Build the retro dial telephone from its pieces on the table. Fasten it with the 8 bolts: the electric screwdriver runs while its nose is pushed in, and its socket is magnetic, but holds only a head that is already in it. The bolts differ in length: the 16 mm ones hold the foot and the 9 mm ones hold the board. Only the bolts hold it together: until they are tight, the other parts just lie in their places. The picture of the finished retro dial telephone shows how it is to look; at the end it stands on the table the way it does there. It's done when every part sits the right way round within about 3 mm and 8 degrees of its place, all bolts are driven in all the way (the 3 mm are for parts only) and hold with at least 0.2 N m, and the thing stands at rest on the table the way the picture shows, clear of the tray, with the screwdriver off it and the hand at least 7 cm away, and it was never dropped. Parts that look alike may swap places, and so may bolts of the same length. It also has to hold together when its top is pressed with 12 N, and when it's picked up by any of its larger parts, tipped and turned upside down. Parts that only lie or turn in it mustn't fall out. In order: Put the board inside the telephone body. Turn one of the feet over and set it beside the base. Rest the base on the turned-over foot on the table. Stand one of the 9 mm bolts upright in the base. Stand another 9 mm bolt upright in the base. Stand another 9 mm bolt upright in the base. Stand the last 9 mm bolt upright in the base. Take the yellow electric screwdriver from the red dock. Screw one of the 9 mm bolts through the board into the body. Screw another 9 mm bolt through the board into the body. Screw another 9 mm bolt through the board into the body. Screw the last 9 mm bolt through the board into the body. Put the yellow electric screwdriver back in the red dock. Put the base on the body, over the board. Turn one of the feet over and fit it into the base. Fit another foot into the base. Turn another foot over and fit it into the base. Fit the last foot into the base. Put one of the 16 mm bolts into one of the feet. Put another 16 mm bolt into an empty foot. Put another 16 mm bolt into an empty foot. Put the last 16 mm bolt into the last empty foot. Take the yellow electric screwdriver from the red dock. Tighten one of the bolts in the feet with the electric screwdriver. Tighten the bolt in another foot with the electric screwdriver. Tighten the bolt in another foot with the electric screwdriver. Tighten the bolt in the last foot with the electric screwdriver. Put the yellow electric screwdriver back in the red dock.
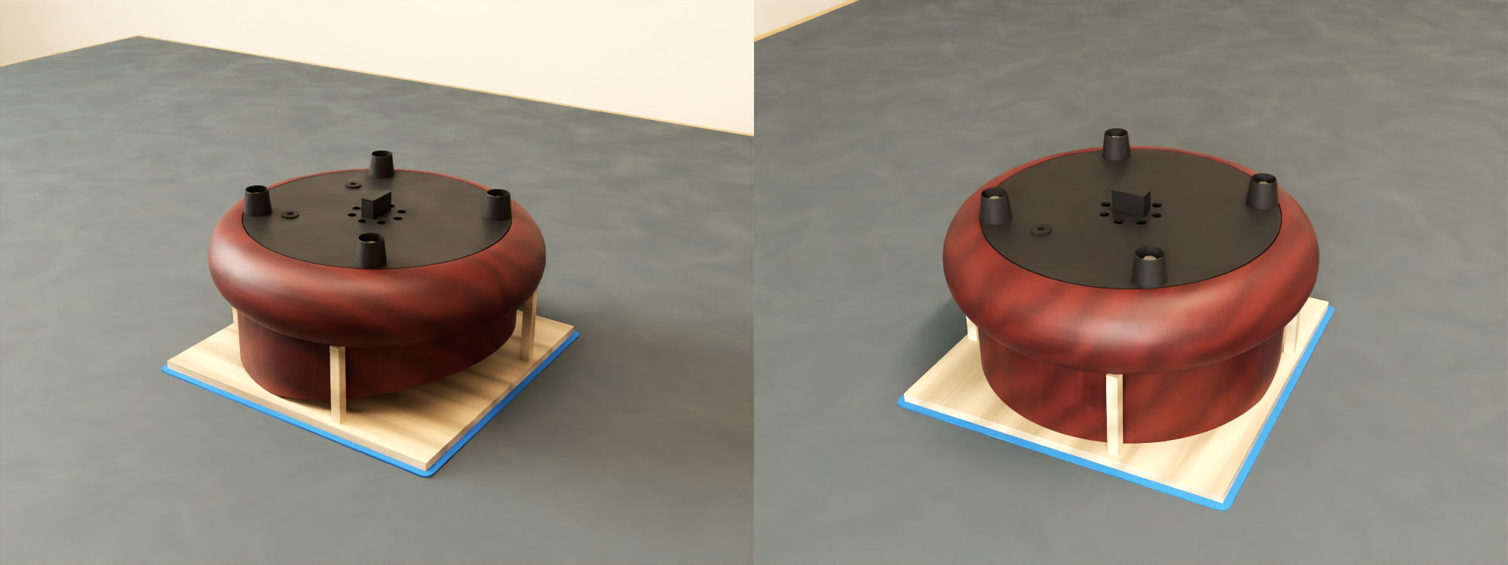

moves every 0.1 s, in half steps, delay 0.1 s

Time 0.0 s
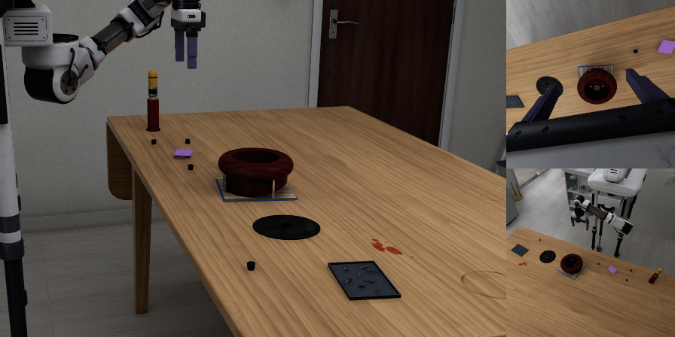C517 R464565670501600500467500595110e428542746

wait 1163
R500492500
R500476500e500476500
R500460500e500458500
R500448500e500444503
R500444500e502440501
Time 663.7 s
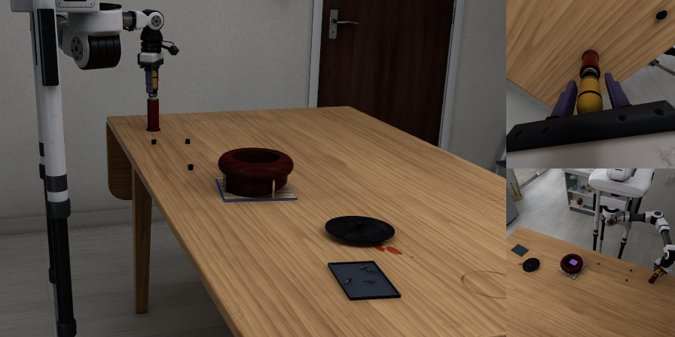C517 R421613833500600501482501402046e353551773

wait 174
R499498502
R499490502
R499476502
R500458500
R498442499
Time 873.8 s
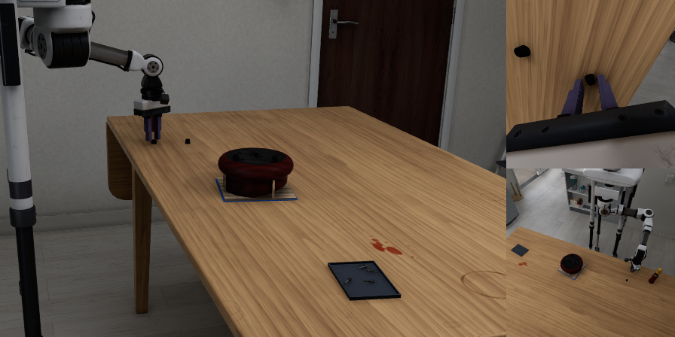C517 R428643788507600494433500426024e345563752

R501498498475500473500
R500496500474500472500
R498502499474502472500
R499502502474502472500
R500502500474500472500
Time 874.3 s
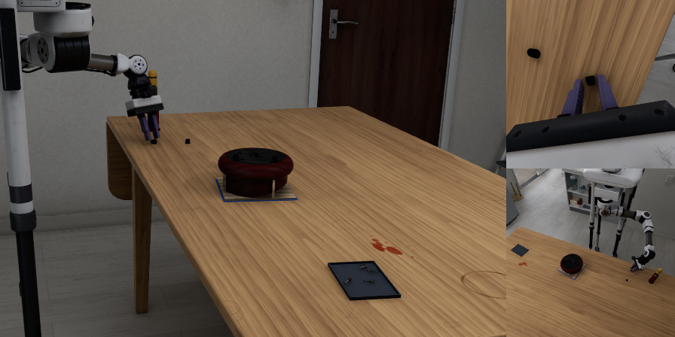C517 R428643788532591472433500426024e340575748

R501502498474500472500
R501500498475500473500
R501500498475502473500
R498502499474502472500
R501502498475500473500
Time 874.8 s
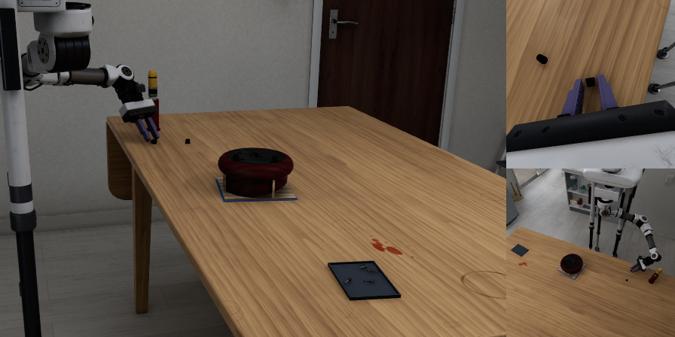C517 R428643788552571452432500427024e343587746

R501502498479500479500
R501500498485500484500
R501502498489500491500
R501502498495500496500
hold
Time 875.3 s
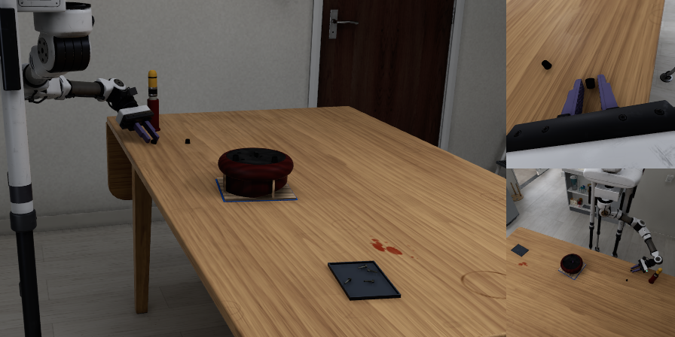C517 R428644787562554443432500427024e346593745

hold
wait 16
R499502502
R500504503
R502504501500502500500
hold
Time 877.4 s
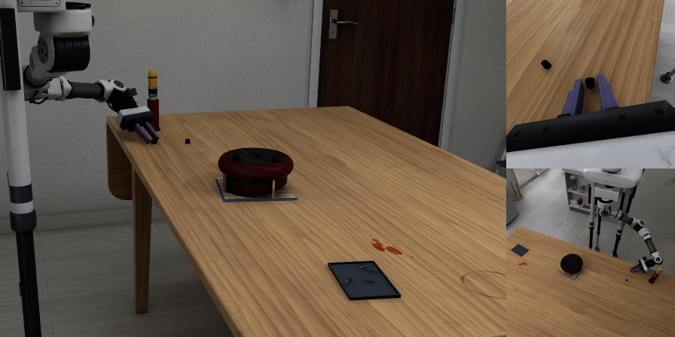C517 R428644788562554443432500427024e347593746

hold
R500500500500500500486
hold
hold
hold
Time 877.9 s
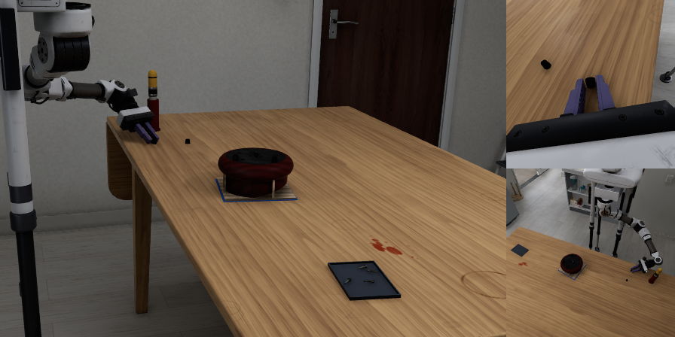C517 R428644788561554442431500427014e347593746

hold
hold
R500500500500500500496
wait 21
R500494500
R500484500
R506470490503500503500
R518462476508500509500
R531458458514500515500
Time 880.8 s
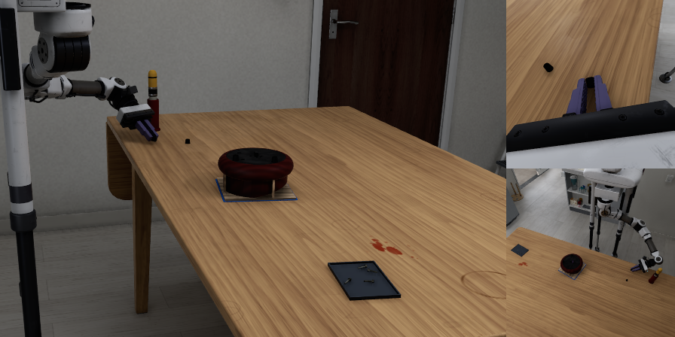C517 R429640786561556443432500427014e344590745

R541456446518500519500
R549456437521500521500
R552456434522500524500
R552460431522500524500
R554466428524500524500
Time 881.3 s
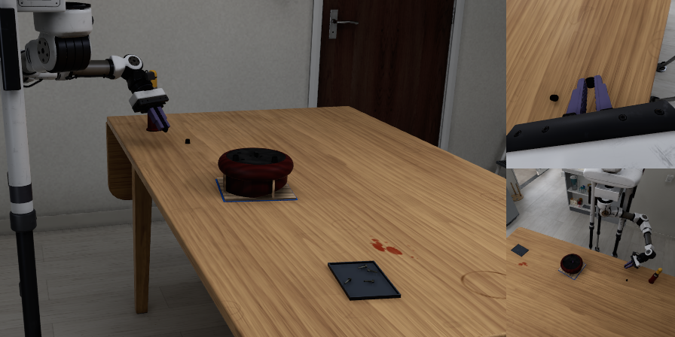C517 R441628771548576455432500427014e339576747

R554472428526500525500
R553478427525500527500
R553484427525500527500
R554490425525500527500
R556494426525500527500
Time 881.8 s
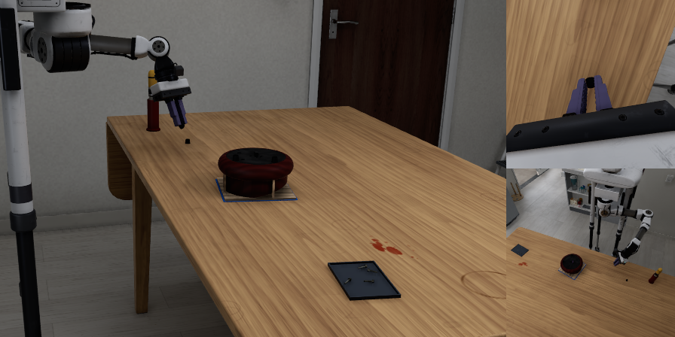C517 R456622752527593475432500427014e353555757

R554496425525500527500
R554498425526500525500
R554500425526500525500
R554498425525500527500
R554496422526500528500
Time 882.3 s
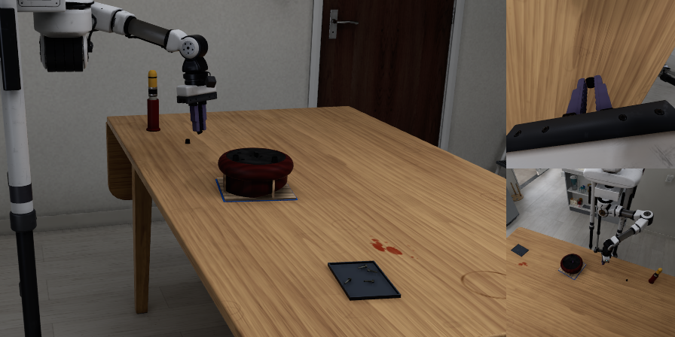C517 R471622732503600498431500427014e391539763

R554494422526500528500
R553494424526500525500
R550492427526500525500e656492442
R551490428525500527500
R551488428525500527500
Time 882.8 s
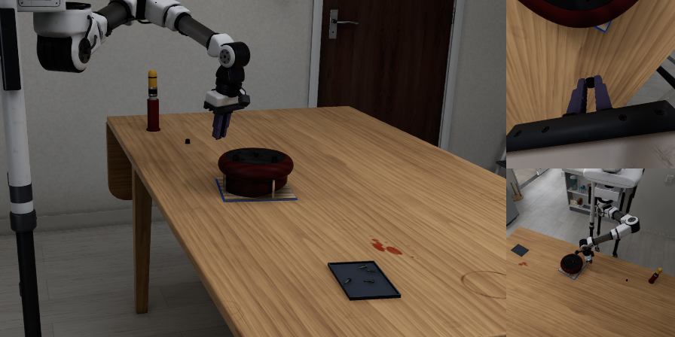C517 R485620712479595521431501427014e434535750

R550488433524500524500
R544492440521500521500
R535498451517500517500
R523508467511500512500
R510518485
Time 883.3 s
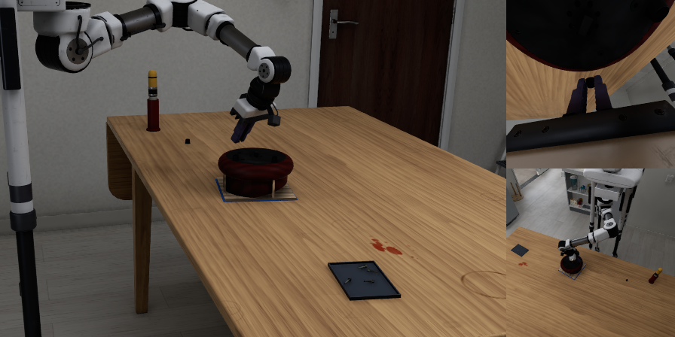C517 R497618696460584538432501427014e458538731

R503518497
hold
hold
hold
hold
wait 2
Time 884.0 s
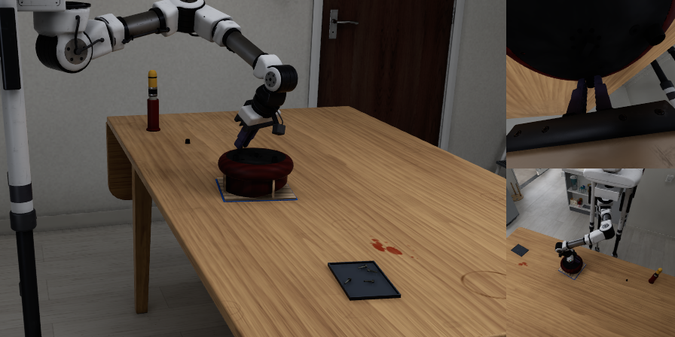C517 R498621695459583538432500427014e459539730

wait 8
R498502499
R497504500
R497506500
R497506500
R498506499
R498504499
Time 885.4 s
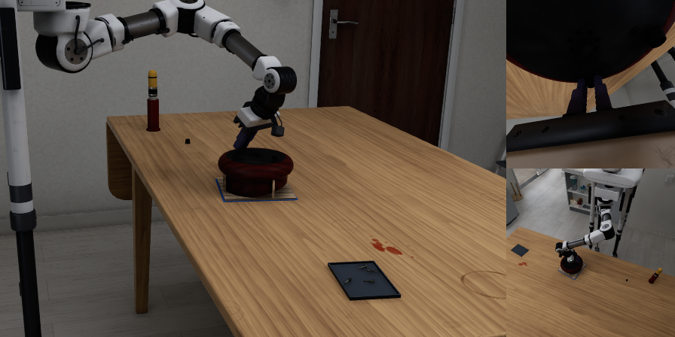C517 R497622695459583538432500427014e459540730

hold
R500500500
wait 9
R500500500500500500515
R500500500500500500508
hold
hold
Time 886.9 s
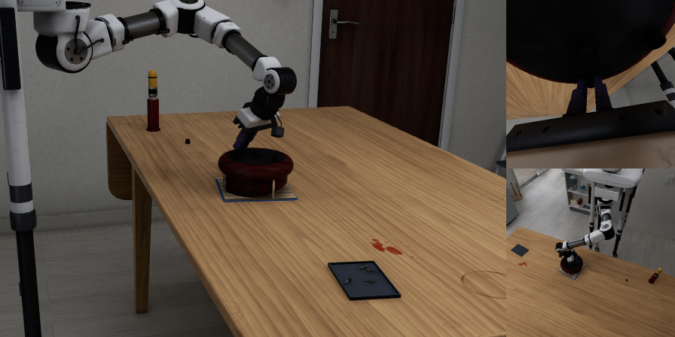C517 R497622695459583538432500427026e459540730

hold
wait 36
R500490500
R499480504500500500504
R491476519498500499500
R484480539495500496500
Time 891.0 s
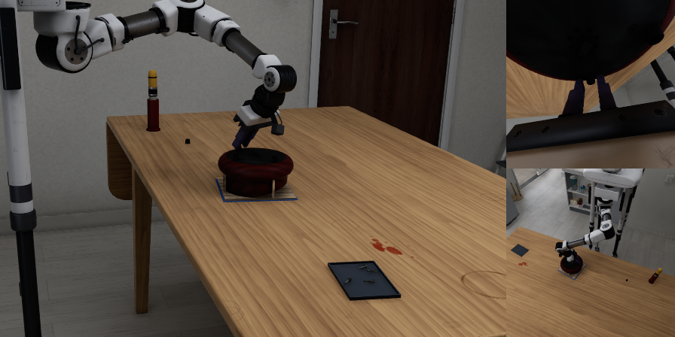C517 R497620696460583538432500427022e458538732

R475496563492500491500
R468510580491500489500
R464518588489500488500
R463520589488500490500
R461518591488500490500
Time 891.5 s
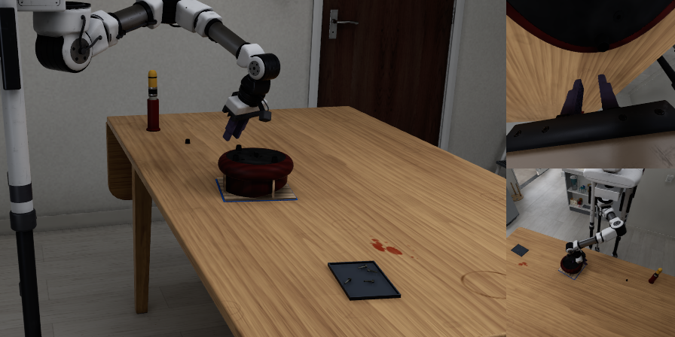C517 R489621715467589532432501427026e438535748

R461516591489500488500
R461518591489500488500
R460522589491500489500
R460524589491500489500
R460522592489500488500
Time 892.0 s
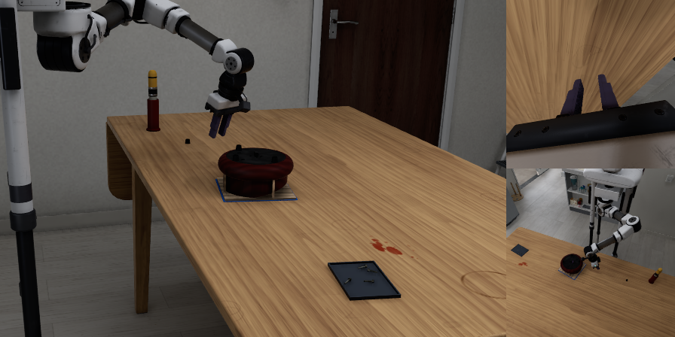C517 R478626739477595523432501427026e412535759

R460520592489500488500
R460520595489500488500
R460520595489500488500
R460518595489500488500
R461518594489500488500
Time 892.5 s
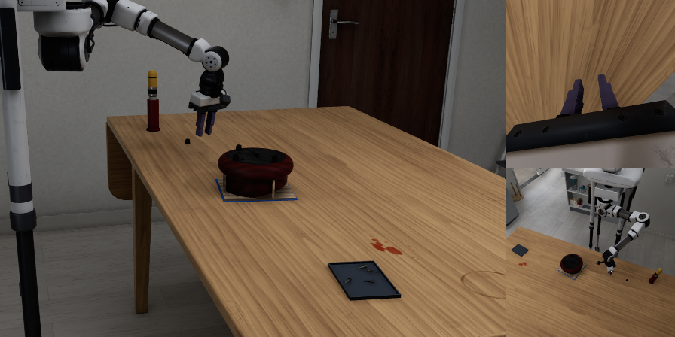C517 R467631764487598513432501427026e389540763

R463518592489500488500
R463518589491500489500
R464518585491500489500
R470520575492500491500
R477522557494500492500
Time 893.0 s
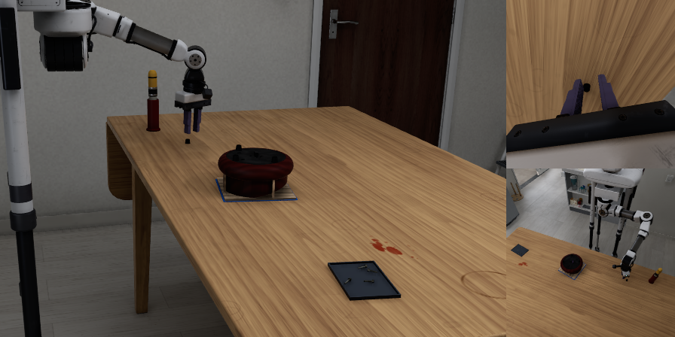C517 R457636787497600503432500427026e376547763

R488524532495500496500
R495524512
R500516500
hold
hold
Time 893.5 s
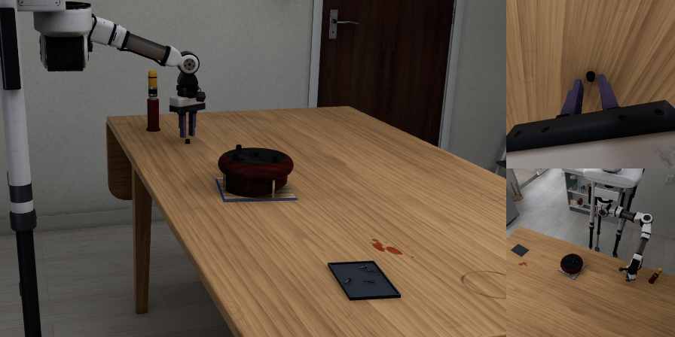C517 R454641793500600500431500427026e375551763

hold
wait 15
R501504498
R503510497
R503516497
R501520498
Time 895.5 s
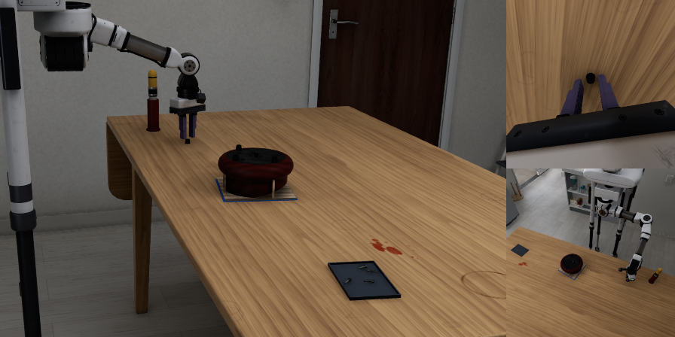C517 R455643793500600500432500427026e375552763

R500518500
R500514500
R500508500
hold
hold
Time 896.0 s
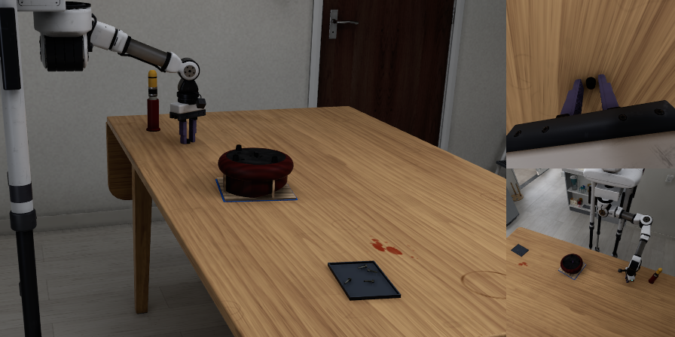C517 R455646793500600500432500427026e376554763

R500500500500500500484
hold
hold
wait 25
R500496500
R500484500
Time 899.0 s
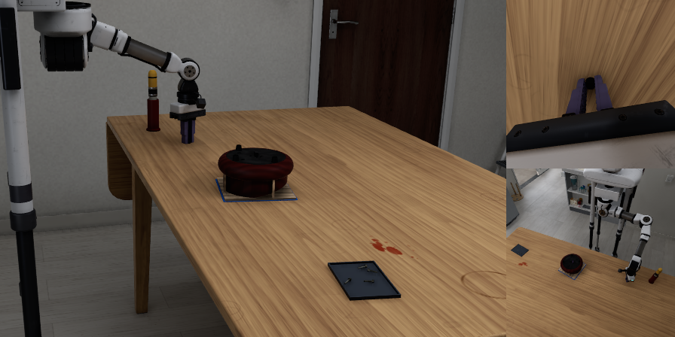C517 R455646793500600500432500427015e376554763

R505470491
R516456472
R529446457e506472500
R538438443
R545436436
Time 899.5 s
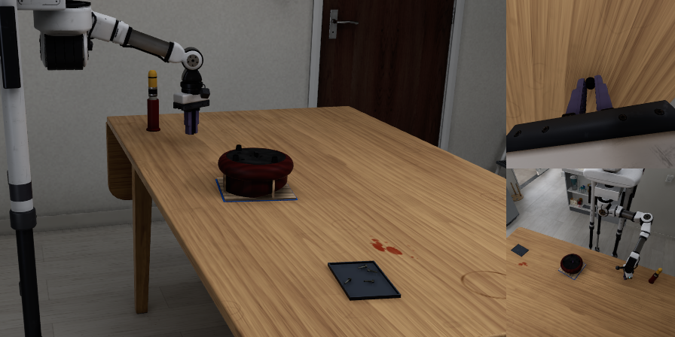C517 R460634784500600501432501427015e377547763

R546438431
R546440429
R548448423
R552458418
R555468418
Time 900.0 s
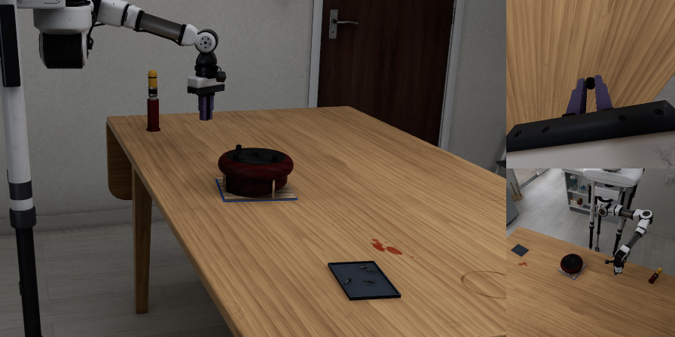C517 R473619765500600501432501427015e386538763

R555478418
R553484414
R553490411
R557494409
R559498411
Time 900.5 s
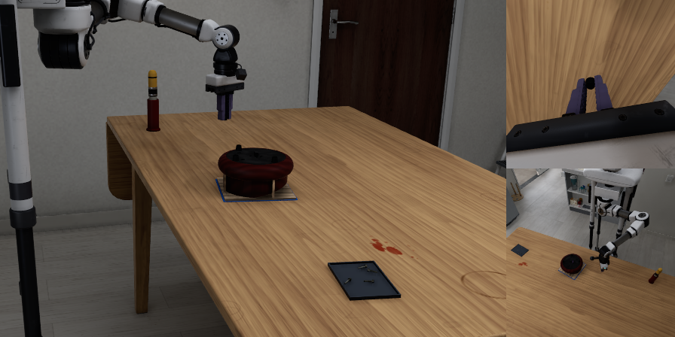C517 R488615742500600500432500427015e403535761

R559500413
R559502413
R559504413
R558506415
R556506416
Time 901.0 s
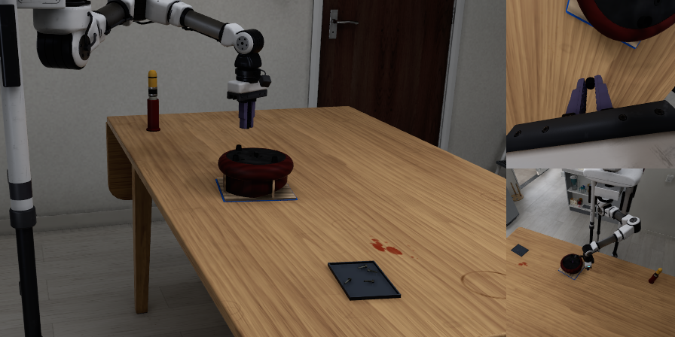C517 R504616719500600500432500427015e424536756

R556506414
R555508412
R552510415
R547514427
R536518449
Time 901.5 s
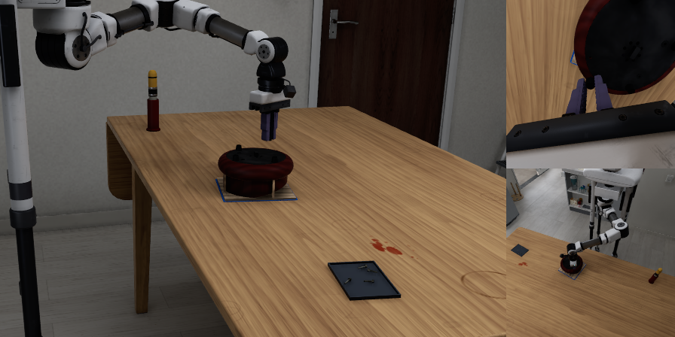C517 R519618697500600500432500427015e445539745

R519522474
R507518492
R501510498
hold
hold
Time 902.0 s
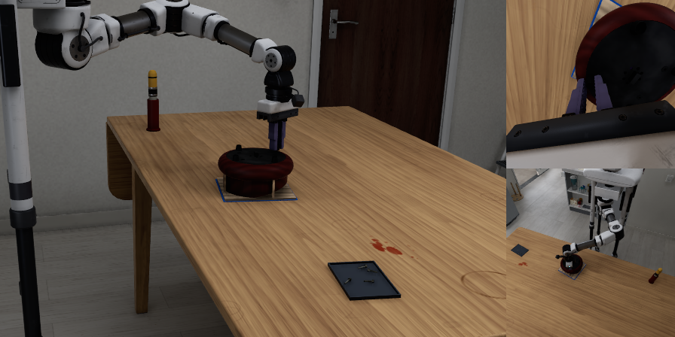C517 R521622693500600500432500427015e448541743

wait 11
R499502502
R499504502
R500506500
R500506500
hold
R499504502
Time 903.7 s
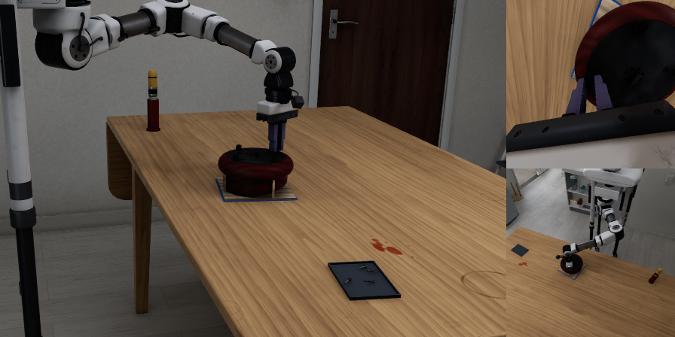C517 R521623694500600500432500427015e448542743

hold
hold
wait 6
R500500500500500500514
R500500500500500500507
hold
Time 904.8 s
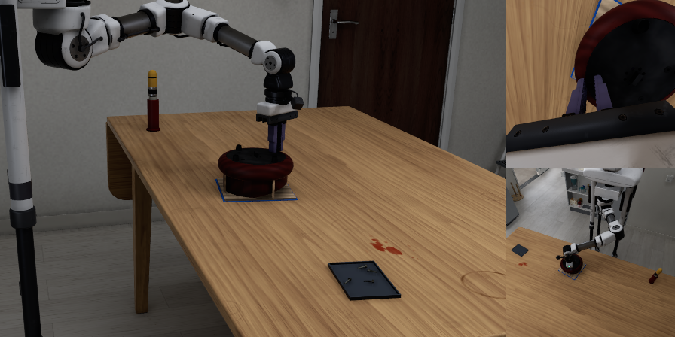C517 R521624694500600500432500427015e448542743

hold
hold
hold
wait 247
R500492500
R498482499
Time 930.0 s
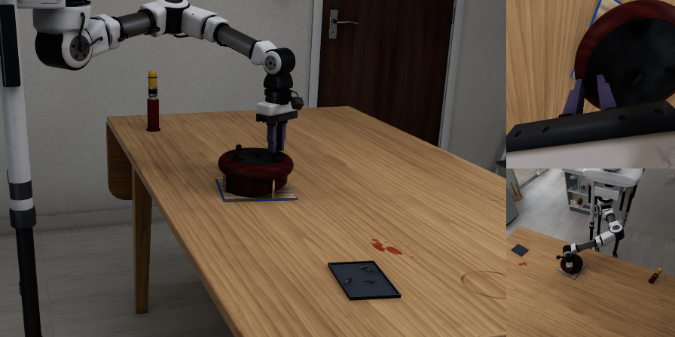C517 R521623694500600500432500427022e448542743

R498466499
R500450500
R502450501
R502464501
R500482500
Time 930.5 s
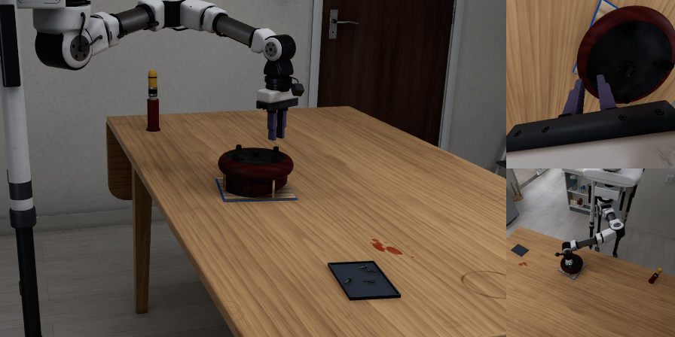C517 R521613694500600500432500427022e446537743

R500492500
hold
hold
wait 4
B500499500
B501496500
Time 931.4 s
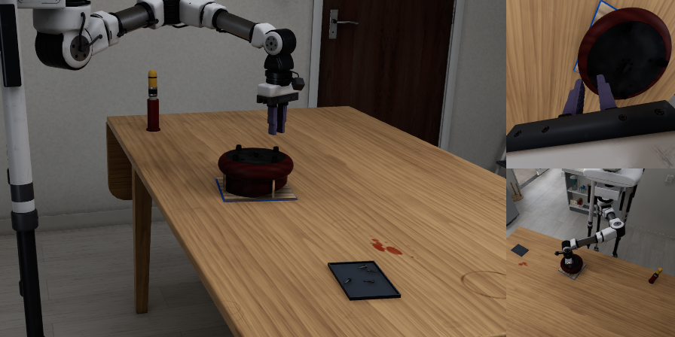C517 R521612694500600500432500427022e446536743

B501493500
B502489500
B502485500
B503482500
B503479500
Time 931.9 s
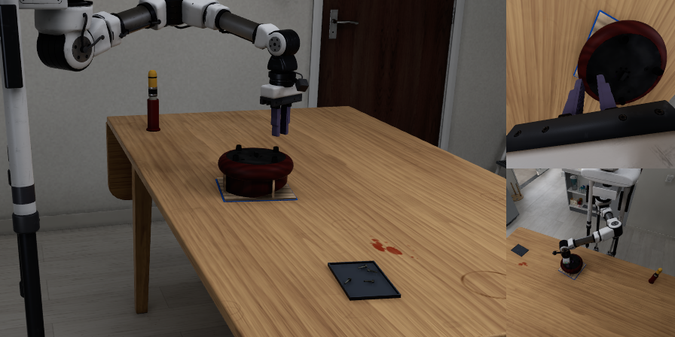C517 R524612688500600500432500427022e449536737

B504475500
B504472500
B505469500
B505467500
B506464500
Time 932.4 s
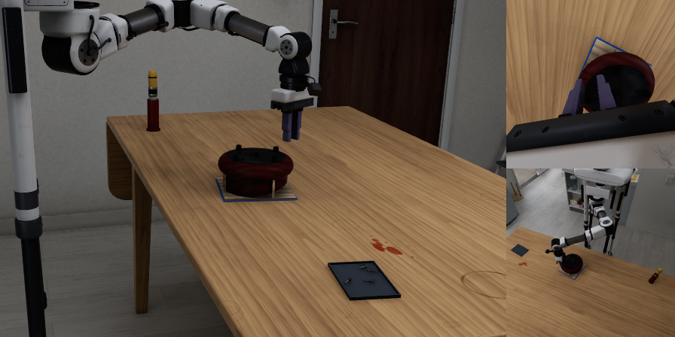C517 R531612674500600500432500427022e457536723

B506462500
B507460500
B507459500
B507457500
B506456500
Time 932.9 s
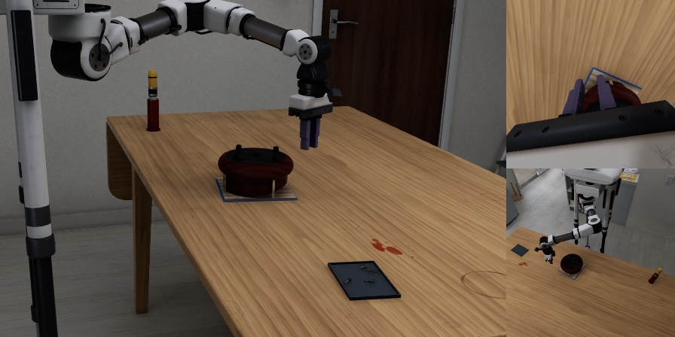C517 R542612655500600500432500427022e467536704

B507455500
B507455500
B507454500
B507454500
R500500500 B507455500
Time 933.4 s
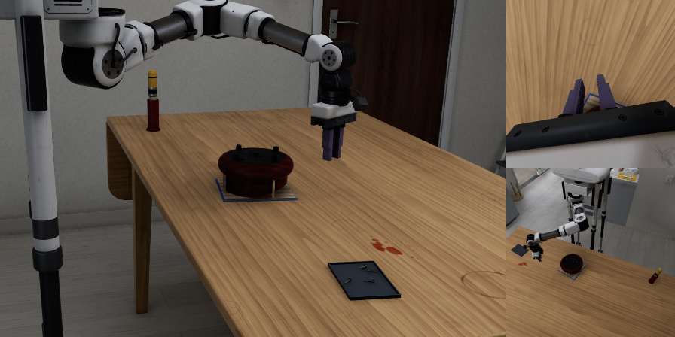C517 R553612633500600500432500427022e479536682

B507456500
B507456500
B507457500
B507459500
B506461500
